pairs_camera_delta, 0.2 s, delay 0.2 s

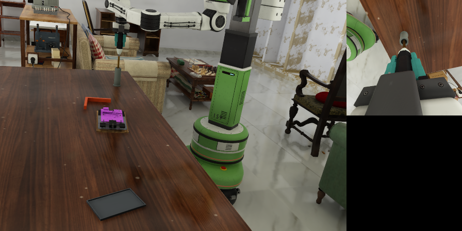R -316 -421 2000, -13 92 36, -97 -4 -24, 34. Base. Camera 629, 13 -92 -36

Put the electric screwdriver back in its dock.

position x=-8 y=+54 z=+22 grip=-34
